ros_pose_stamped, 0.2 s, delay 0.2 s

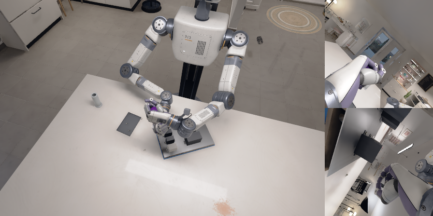R 626 -83 879, 85 -50 -16, 50 87 -1, 0, tips 18 40 106, 20 53 108, 6 45 63, -10 43 57, -22 42 51. L 574 -129 1094, -69 -72 4, -71 67 -20, 0, tips 37 -65 102, 20 -36 71, 6 -34 71, -9 -29 69, -21 -28 68. Base. Camera 1045 81 1784, -54 -16 -83, -30 95 2
right_pose: {position: {x: 0.6261, y: -0.0832, z: 0.8791}, orientation: {x: 0.193, y: 0.737, z: -0.173, w: 0.624}}
right_gripper: {position: 0.0000}
right_thumb: {thumb_x: 0.0184, thumb_y: 0.0402, thumb_z: 0.1062}
right_index: {index_x: 0.0197, index_y: 0.0526, index_z: 0.1076}
right_middle: {middle_x: 0.0065, middle_y: 0.0453, middle_z: 0.0630}
right_ring: {ring_x: -0.0098, ring_y: 0.0428, ring_z: 0.0565}
right_little: {little_x: -0.0219, little_y: 0.0417, little_z: 0.0513}
left_pose: {position: {x: 0.5740, y: -0.1287, z: 1.0944}, orientation: {x: 0.205, y: -0.664, z: 0.347, w: 0.630}}
left_gripper: {position: 0.0000}
left_thumb: {thumb_x: 0.0370, thumb_y: -0.0653, thumb_z: 0.1017}
left_index: {index_x: 0.0197, index_y: -0.0359, index_z: 0.0708}
left_middle: {middle_x: 0.0055, middle_y: -0.0341, middle_z: 0.0711}
left_ring: {ring_x: -0.0087, ring_y: -0.0287, ring_z: 0.0689}
left_little: {little_x: -0.0211, little_y: -0.0275, little_z: 0.0683}
base: {forward: 0.0000, left: 0.0000, turn_left: 0.000}

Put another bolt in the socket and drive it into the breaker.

right_pose: {position: {x: 0.6255, y: -0.0833, z: 0.8750}, orientation: {x: 0.194, y: 0.737, z: -0.173, w: 0.624}}
right_thumb: {thumb_x: 0.0185, thumb_y: 0.0455, thumb_z: 0.1034}
right_index: {index_x: 0.0203, index_y: 0.0467, index_z: 0.1042}
right_middle: {middle_x: 0.0065, middle_y: 0.0446, middle_z: 0.0636}
right_ring: {ring_x: -0.0099, ring_y: 0.0429, ring_z: 0.0562}
right_little: {little_x: -0.0216, little_y: 0.0413, little_z: 0.0519}
left_pose: {position: {x: 0.5738, y: -0.1284, z: 1.0942}, orientation: {x: 0.206, y: -0.665, z: 0.347, w: 0.629}}
left_thumb: {thumb_x: 0.0346, thumb_y: -0.0702, thumb_z: 0.0989}
left_index: {index_x: 0.0209, index_y: -0.0429, index_z: 0.0549}
left_middle: {middle_x: 0.0055, middle_y: -0.0420, middle_z: 0.0553}
left_ring: {ring_x: -0.0099, ring_y: -0.0418, ring_z: 0.0490}
left_little: {little_x: -0.0229, little_y: -0.0405, little_z: 0.0463}
base: {forward: 0.0000, left: -0.0002, turn_left: 0.000}
